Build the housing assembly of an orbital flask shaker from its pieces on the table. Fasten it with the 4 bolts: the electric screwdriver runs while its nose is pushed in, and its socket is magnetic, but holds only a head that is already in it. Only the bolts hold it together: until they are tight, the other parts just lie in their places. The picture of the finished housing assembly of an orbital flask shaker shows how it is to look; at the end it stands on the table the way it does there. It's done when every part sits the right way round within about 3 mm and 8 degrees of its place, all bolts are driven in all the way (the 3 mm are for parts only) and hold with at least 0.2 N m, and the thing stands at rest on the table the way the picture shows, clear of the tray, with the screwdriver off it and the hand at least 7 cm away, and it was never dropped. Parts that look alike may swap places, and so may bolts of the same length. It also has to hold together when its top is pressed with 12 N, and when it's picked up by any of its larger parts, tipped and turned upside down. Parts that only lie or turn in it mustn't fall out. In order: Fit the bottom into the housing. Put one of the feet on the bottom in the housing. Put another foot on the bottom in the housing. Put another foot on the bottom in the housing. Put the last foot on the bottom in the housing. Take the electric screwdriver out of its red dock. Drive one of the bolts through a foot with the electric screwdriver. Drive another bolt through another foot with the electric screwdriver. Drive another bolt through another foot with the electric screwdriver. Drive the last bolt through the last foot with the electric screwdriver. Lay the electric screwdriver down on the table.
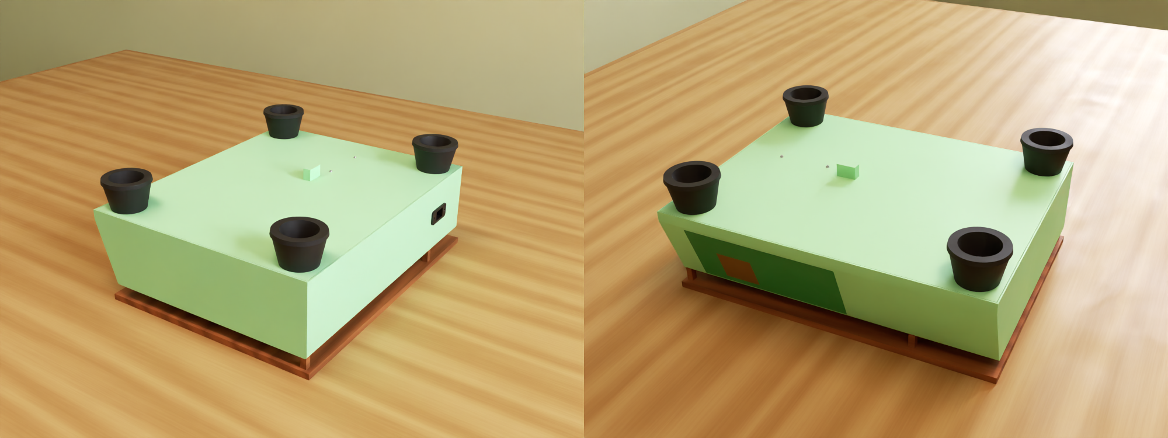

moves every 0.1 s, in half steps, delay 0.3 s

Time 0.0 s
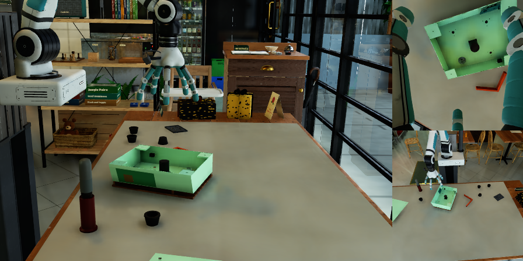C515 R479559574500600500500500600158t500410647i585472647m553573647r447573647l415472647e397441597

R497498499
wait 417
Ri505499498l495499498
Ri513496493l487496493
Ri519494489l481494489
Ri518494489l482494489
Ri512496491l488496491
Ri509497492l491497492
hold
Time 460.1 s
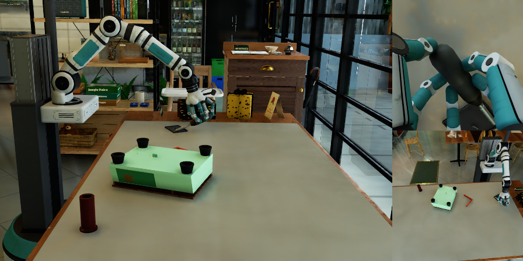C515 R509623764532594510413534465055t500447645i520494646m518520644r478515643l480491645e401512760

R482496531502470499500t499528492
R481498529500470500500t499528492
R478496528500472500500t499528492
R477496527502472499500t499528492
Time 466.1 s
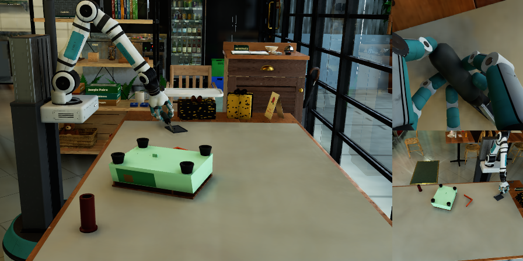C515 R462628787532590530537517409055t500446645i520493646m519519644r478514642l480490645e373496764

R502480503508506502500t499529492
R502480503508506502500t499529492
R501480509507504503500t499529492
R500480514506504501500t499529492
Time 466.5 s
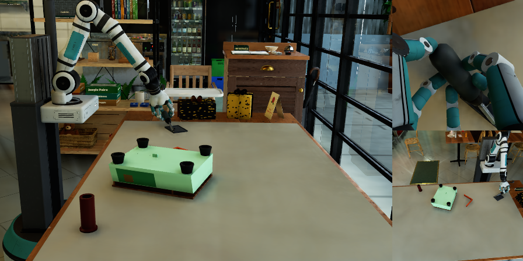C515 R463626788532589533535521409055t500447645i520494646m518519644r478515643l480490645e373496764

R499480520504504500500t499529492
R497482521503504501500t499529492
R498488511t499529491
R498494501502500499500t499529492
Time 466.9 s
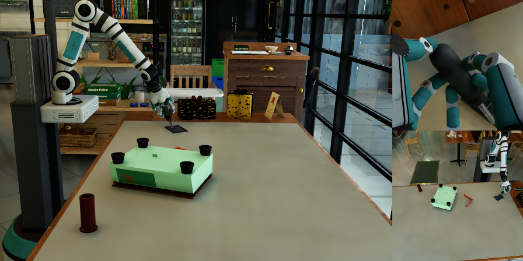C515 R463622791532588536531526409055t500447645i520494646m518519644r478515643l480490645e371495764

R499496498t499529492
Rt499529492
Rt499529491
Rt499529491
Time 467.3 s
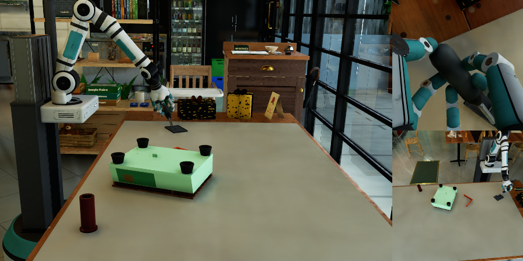C515 R464621793532587536530527409055t500447645i520494646m518519644r478515643l480490645e370495764

Rt499529492
Rt499528492
Rt499528492
Rt499528492
Rt499528492
Rt499528492
Rt499528492
Rt499528492
Rt499528492
Rt499528492
Rt499528492
Rt499528492
Rt499528492
Rt499528492
Rt499528492
Rt499528492
Rt499528492
Rt499528492m465491481
Rt499528492
Rt499528492
Rt499528492
Rt499528492
Rt499528492
Rt499528492l544500463
Rt499528492
Rt499528492
Rt499528492
Rt499528492
Rt499528492
Rt499528492
Rt499528492
Rt499528492
Rt499528492
Rt499528492
Rt499528492
Rt499528492
Rt499528492
Rt499528492
Rt499528492
Rt499528492
Rt499528492
Rt499528492
Rt499528492
Rt499528492
Rt499528492
Rt499528492
Rt499528492
Rt499528492
Rt499528492
Rt499528492
Rt499528492
Rt499528492
Rt499528492
Rt499528492
Rt499528492
Rt499528492
Rt499528492
Rt499528492
Rt499528492
Rt499528492
Rt499528492
Rt499528492
Rt499528492
Rt499528492
Rt499528492
Rt499528492
Rt499528492
Rt499528492
Rt499528492
Rt499528492
Rt499528492
Rt499528492
Rt499528492
Rt499528492
Rt499528492
Rt499528492
Rt499528492
Rt499528492
Rt499528492
Rt499528492
Rt499528492
Rt499528492
Rt499528492
Rt499528492
Rt499528492
Rt499528492
Rt499528492
Rt499528492
Rt499528492
Rt499528492
Rt499528492
Rt499528492
Rt499528492
Rt499528492
Rt499528492
Rt499528492
Rt499528492
Rt499528492
Rt499528492
Rt499528492
Rt499528492
Rt499528492
Rt499528492
Rt499528492
Rt499528492
Rt499528492
Rt499528492
Rt499528492
Rt499528492
Rt499528492
Rt499528492
Rt499528492
Rt499528492
Rt499528492
Rt499528492
Rt499528492
Rt499528492
Rt499528492
Rt499528492
Rt499528492
Rt499528492
Rt499528492
Rt499528492
Rt499528492
Rt499528492
Rt499528492
Rt499528492
Rt499528492
Rt499528492
Rt499528492
Rt499528492
Rt499528492
Rt499528492
Rt499528492
Rt499528492
Rt499528492
Rt499528492
Rt499528492
Rt499528492
Rt499528492
Rt499528492
Rt499528492
Rt499528492
Rt499528492
Rt499528492
Rt499528492
Rt499528492
Rt499528492
Rt499528492
Rt499528492
Rt499528492
Rt499528492
Rt499528492
Rt499528492
Rt499528492
Rt499528492
Rt499528492
Rt499528492
Rt499528492
Rt499528492
Rt499528492
Rt499528492
Rt499528492
Rt499528492
Rt499528492
Rt499528492
Rt499528492
Rt499528492
Rt499528492
Rt499528492
Rt499528492
Rt499528492
Rt499528492
Rt499528492
Rt499528492
Rt499528492
Rt499528492
Rt499528492
Rt499528492
Rt499528492
Rt499528492
Rt499528492
Rt499528492
Rt499528491
Rt499528491
Rt499528492
Rt499528492
Rt499528492
Rt499528492
Rt499528492
Rt499528492
Rt499528492
Rt499528492
Rt499528492
Rt499528492
Rt499528492
Rt499528492
Rt499528492
Rt499528492
Rt499528492
Rt499528492
Rt499528492
R503492498499498510500t499528492
R513488494497494525500t499528492
R525484491496490538500t499528492
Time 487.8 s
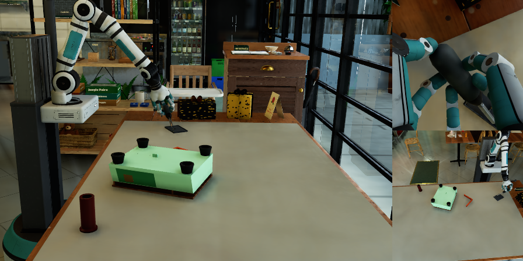C515 R464621793532587537530527409055t500447645i520494646m518520644r478515643l480490645e370495764

R531482489494488547500t499528492
R527490490495490541500t499528492
R515504493497494525500t499528492
R504508495498498511500t499528492m465490481
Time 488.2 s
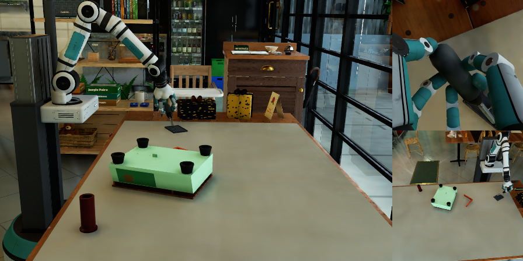C515 R467618792511593536529531410055t500447645i520494646m518520644r478515643l480490645e382500765

R501502497499500503500t499528492
Rt499528492
Rt499528492
Rt499528492
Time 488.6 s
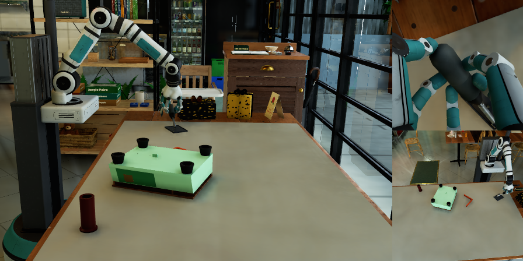C515 R470620791493594533527534410055t500447645i520494646m518520644r478515643l480490645e389504765

Rt499528492
Rt499528492
Rt499528492
Rt499528492
Rt499528492
Rt499528492
Rt499528492
Rt499528492
Rt499528492
Rt499528492
Rt499528492
Rt499528492
Rt499528492
Rt499528492
Rt499528492
Rt499528492
Rt499528492
Rt499528492
Rt499528492
Rt499528492
Rt499528492
Rt499528492
Rt499528492
Rt499528492
Rt499528492
Rt499528492m465490480
Rt499528492
Rt499528492
Rt499528492
Rt499528492
Rt499528492
Rt499528492
Rt499528492
Rt499528492
Rt499528492
Rt499528492
Rt499528492r538496482
Rt499528492
Rt499528492
Rt499528492
Rt499528492
Rt499528492
R495496496t499528492l544501462
R487498494500496500500t499528492
R480500491498492501500t499528492
R476500489498490501500t499528492
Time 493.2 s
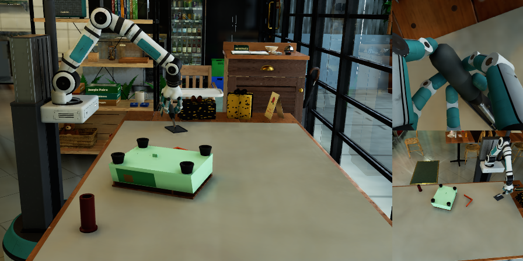C515 R469620791493594534527534410055t500447645i520494646m518520644r478515643l480490645e389504765

R479500490500492500500t499528492
R488504489t499528492
R497508488t499528492
R501508490t499528492
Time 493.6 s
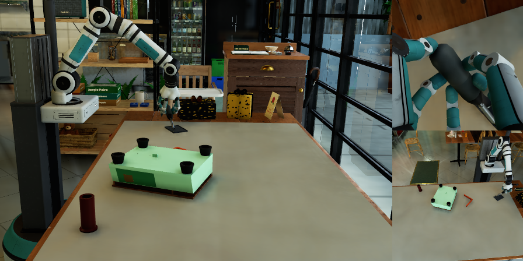C515 R465620789491594533532534412055t500447645i520494646m518520644r478515643l480490645e387503764

R499504491499498498500t499528492
R494500487499494498500t499528492
R492498484500492500500t499528492
R495498489500494500500t499528492
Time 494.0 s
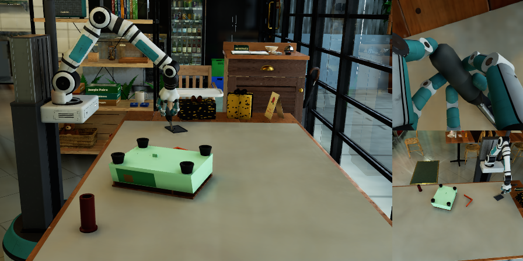C515 R465622787491594532533534412055t500447645i520494646m518520644r478515643l480490645e388503764

R502498496500502500500t499528492
R516498502500514500500t499528492
R528496503500524500500t499528492
R531496504500526500500t499528492
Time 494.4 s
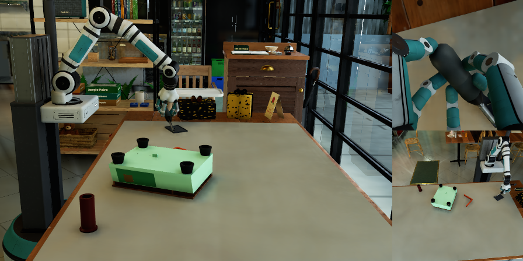C515 R465622786490594532536534413055t500447645i520494646m518520644r478515643l480490645e388503763

R532496501500528500500t499528492
R533496500500528500500t499528492
R532498498500528500500t499528492
R534498497499528498500t499528492
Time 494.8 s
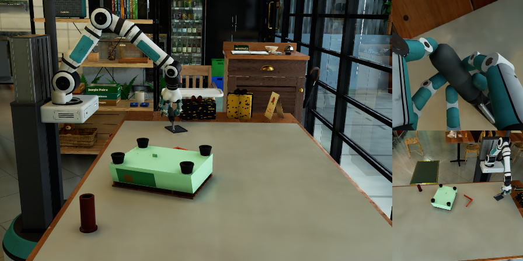C515 R471622787496594533518534408055t500447645i520494646m518520644r478515643l480490645e390505764

R530496495501524497500t499528492
R515496493t499528492
R500498493501502502500t499528492
R492500495499492510500t499528492
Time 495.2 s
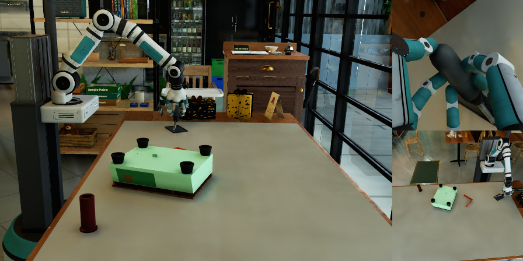C515 R479622787502594533499533406055t500447645i520494646m518520644r478515643l480490645e393506764

R488500496499486517500t499528492
R488502496500484522500t499528492
R487502494500482522500t499528492
R488500496500482522500t499528492
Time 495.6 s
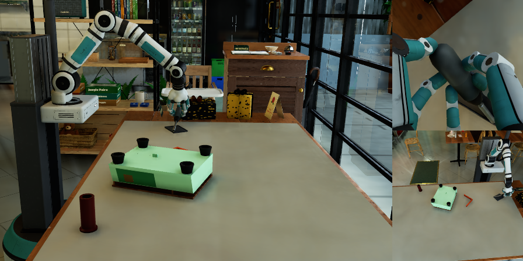C515 R478622787495594534500534406055t500447645i520494646m518520644r478515643l480490645e396508764

R488500496500484519500t499528492
R493502493t499528492
R495502492t499528492
R488504493497498495500t499528492
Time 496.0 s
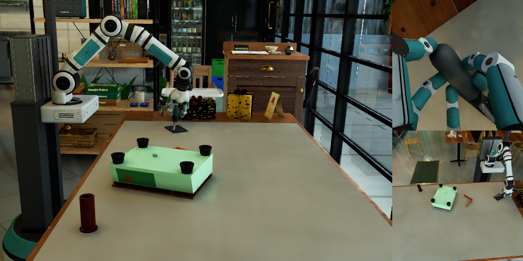C515 R476623787476592532507534406055t500447645i520494646m518520644r478515643l480490645e402514764

R482506495494494487500t499528492
R476508496493492481500t499528492
R472510497492490477500t499528492
R469508496493488474500t499528492
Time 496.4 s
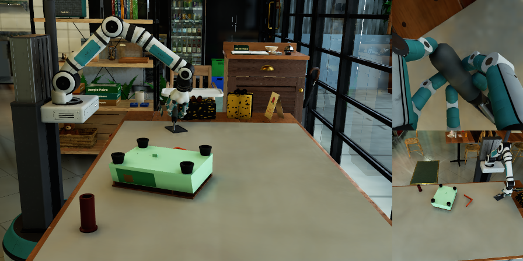C515 R474624787480594528512531406055t500447645i520493646m518519644r478515642l480490645e400512765

R470508493494488473500t499529492
R473508491497492473500t499528492
R478506492500494474500t499528492
R478506492502496473500t499529492
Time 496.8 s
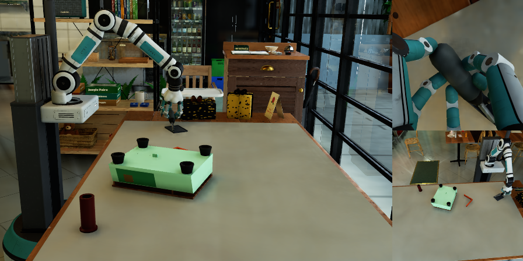C515 R469626787495597523524524406055t500447645i520493646m519519644r478515642l480490645e390505766

R478504492503496472500t499529492r538497483
R482502490504496473500t499529492
R484500489507498474500t499529492
R485498491510498475500t499529492
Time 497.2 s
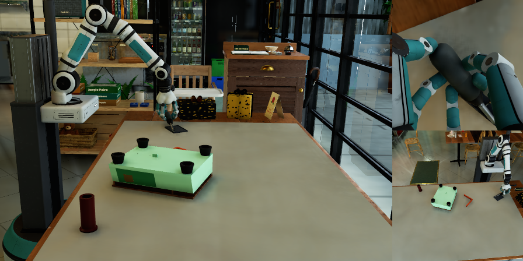C515 R465628787517595525533518407055t500447645i520493646m519519644r478514642l480490645e381499765

R487498491508498478500t499529492
R492498495504500488500t499529492
R496498500t499529492
R498498501t499529492
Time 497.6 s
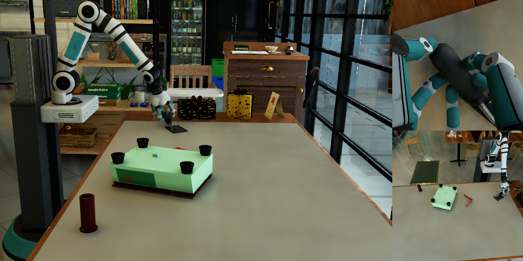C515 R463628786531590530538517409055t500447645i520493646m519519644r478514642l480490645e374497764

R499494503t499528492
R500488504504502500500t499528492
R500482504508504502500t499528492
R502480503507504503500t499528492
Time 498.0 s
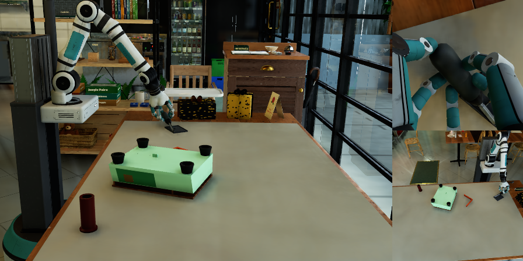C515 R463628786532590530537517409055t500447645i520494646m518520644r478515642l480490645e374496764

R503480505506504501500t499528492
R500480512506504501500t499528492
R498480516506504501500t499528492
R497482518506506501500t499528492
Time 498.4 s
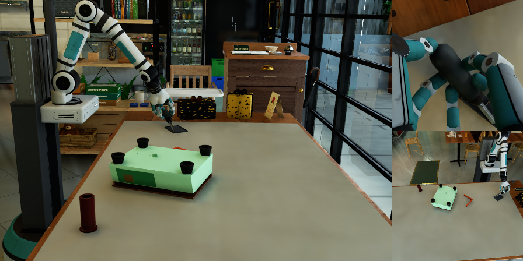C515 R464624788532589533534522409055t500447645i520494646m518520644r478515643l480490645e372496764

R497484518t499528492
R497490509502502499500t499528492
Rt499528492
Rt499528492
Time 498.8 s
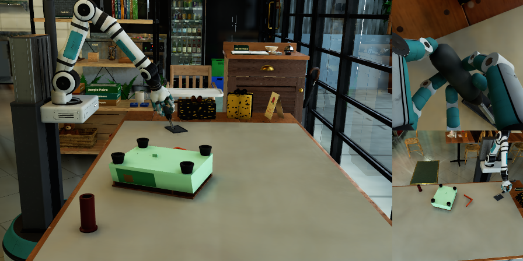C515 R464621792532588535531526408055t500447645i520494646m518520644r478515643l480490645e370495764

Rt499528492
Rt499528492
Rt499528492
Rt499528492
Rt499528492
Rt499528492
Rt499528492
Rt499528492
Rt499528492
Rt499528492
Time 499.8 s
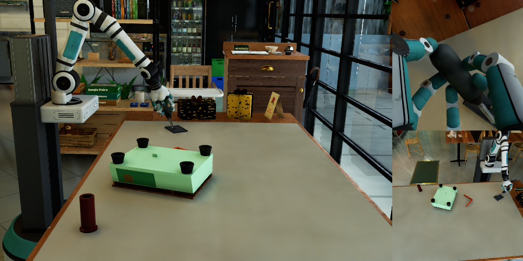C515 R464621793533588536530526408055t500447645i520494646m518520644r478515643l480490645e370495764

Rt499528492
Rt499528492
Rt499528492
Rt499528492
Rt499528492
Rt499528492
Rt499528492
Rt499528492
Rt499528492
Rt499528492
Rt499528492
Rt499528492
Rt499528492
Rt499528492
Rt499528492
Rt499528492
Rt499528492
Rt499528492
Rt499528492
Rt499528492
Rt499528492
Rt499528492
Rt499528492
Rt499528492
Rt499528492
Rt499528492
Rt499528492
Rt499528492
Rt499528492
Rt499528492
Rt499528492
Rt499528492
Rt499528492
Rt499528492
Rt499528492
Rt499528492
Rt499528492
Rt499528492
Rt499528492m465490481
Rt499528492
Rt499528492
Rt499528492
Rt499528492
Rt499528492
Rt499528492
Rt499528492
Rt499528492
Rt499528492
Rt499528492
Rt499528492
Rt499528492
Rt499528492
Rt499528492
Rt499528492
Rt499528492
Rt499528492
Rt499528492
Rt499528492m465490480
Rt499528492r538496482
Rt499528492
Rt499528492
Rt499528492
Rt499528492
Rt499528492
Rt499528492
Rt499528492
Rt499528492
Rt499528492
Rt499528492
Rt499528492
Rt499528492
Rt499528492
Rt499528492
Rt499528492
Rt499528492
Rt499528492
Rt499528492
Rt499528492
Rt499528492
Rt499528492
Rt499528492l544502462
R501490487502502499500t499528492
R506478465504508495500t499528492
R510466441509516492500t499528492
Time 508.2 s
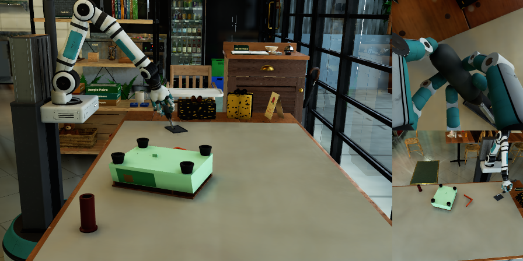C515 R464621793533588536530526408055t500447645i520494646m518520644r478515643l480490645e370495764

R511460421514520489500t499528492
R517460408515524486500t499528492
R520464402516526485500t499528492
R519468400516524485500t499528492
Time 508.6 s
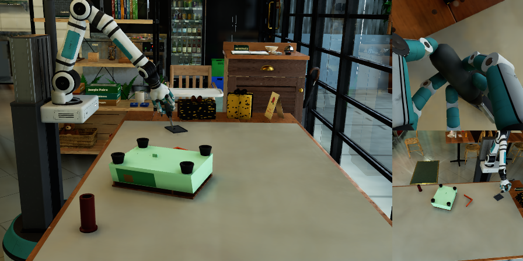C515 R466615781541583538522531408055t500447645i520494646m518520644r478515643l480490645e365494761

R520468397514524484500t499528492
R518468395514526484500t499528492
R517468397515526486500t499528492
R515466398516526485500t499528492
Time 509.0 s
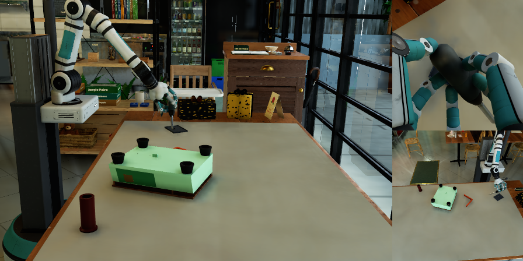C515 R472607759557573538509541409055t500447645i520494646m518520644r478515643l480490645e363493756

R516464399516526485500t499528492
R519466400515526486500t499528492
R522468401515526486500t499528492
R521470403516526485500t499528492
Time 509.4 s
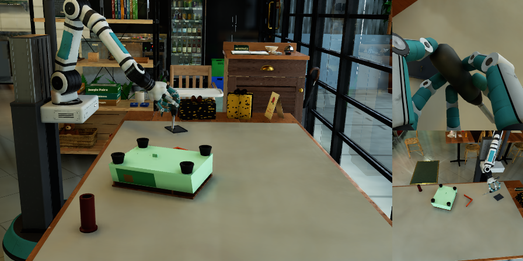C515 R477600737572561534497552415055t500447645i520494646m518520644r478515643l480490645e364494751

R521468403515526483500t499528492
R518468403514526484500t499528492
R516474402515526486500t499528492
R516474399516526485500t499528492
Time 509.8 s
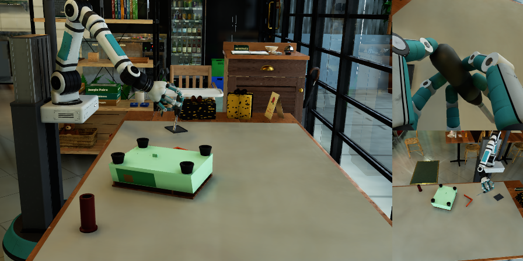C515 R483593715584548526487563424055t500447645i520494646m518520644r478515643l480490645e368496744

R521466399516526485500t499528492
R522464401516526485500t499528492
R518472405515526483500t499528492
R516476407514526484500t499528492
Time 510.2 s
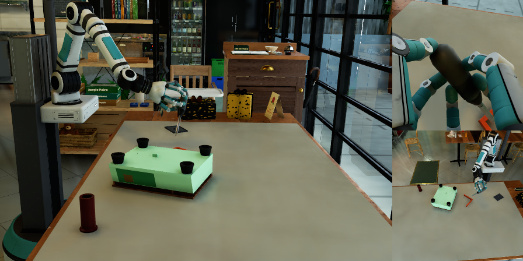C515 R488587692592536514481574436055t500447645i520494646m518520644r478515643l480490645e371500736

R517474404515526486500t499528492
R516472399516528485500t499528492
R519470400516528485500t499528492
R523468399516526485500t499528492
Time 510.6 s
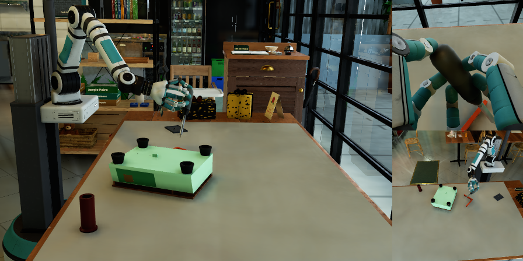C515 R493581670597525500479584450055t500448645i520494646m518520644r478515643l480490645e375504728

R530470402516526485500t499528492
R529472405515526486500t499528492
R524472408515528486500t499528492
R521474410515528483500t499528492
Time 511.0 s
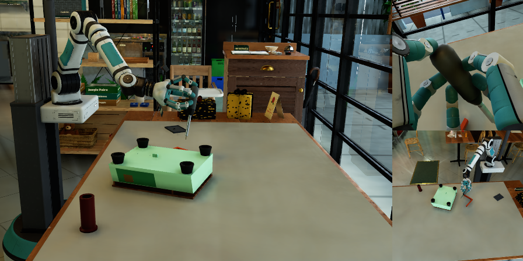C515 R499575647597515483480592466055t500448645i520494646m518520644r478515643l480490645e380510721

R522478412515528483500t499527492
R521480410516526485500t499527492
R519478412515526486500t499527492
R514482422513522487500t499527492
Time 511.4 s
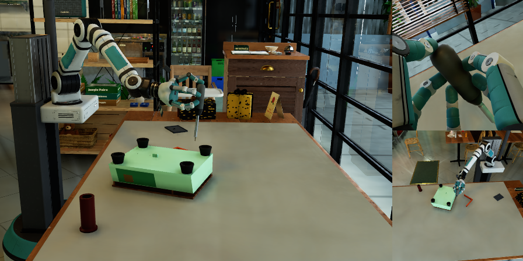C515 R504570625594507465485597481055t500448645i520494646m518520644r478515643l480490645e385518714

R510496449509516492500t499527492
R506512472504510495500t499527492
R502524492t499527492
R499524498t499527492
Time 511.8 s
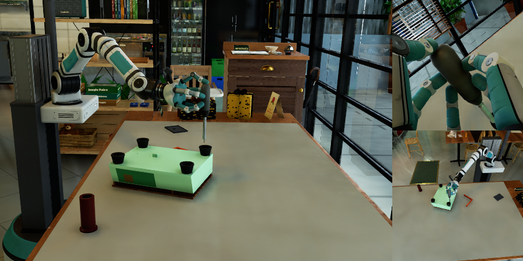C515 R508568608588504452492599493055t500448645i520494646m518520644r478515643l480490645e390527709

R497510502t499527492
R498500504t499527492
Rt499527492
Rt499527492
